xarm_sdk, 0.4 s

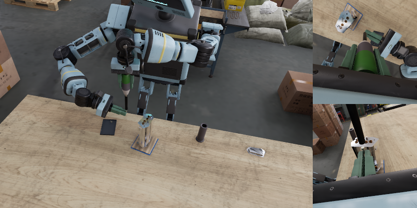R 469 -104 204, 0 97 -24, 100 0 0, 3. L 471 -92 377, 0 0 -100, 19 -98 0, 36. Base. Camera 1243 134 1007, -73 -8 -67, -18 98 8
right.set_servo_cartesian([468.8, -103.7, 204.5, -178.9, -75.9, 89.1])
right.set_gripper_position(21)
left.set_servo_cartesian([471.1, -91.9, 377.0, -179.8, 0.0, 10.7])
left.set_gripper_position(276)
base.move(0.0, 0.0, 0.0)

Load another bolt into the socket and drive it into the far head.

right.set_servo_cartesian([468.7, -103.6, 204.4, -178.8, -75.9, 89.0])
right.set_gripper_position(1)
left.set_servo_cartesian([469.5, -92.3, 370.0, -179.8, 0.0, 26.8])
left.set_gripper_position(206)
base.move(0.2, -0.1, 0.0)
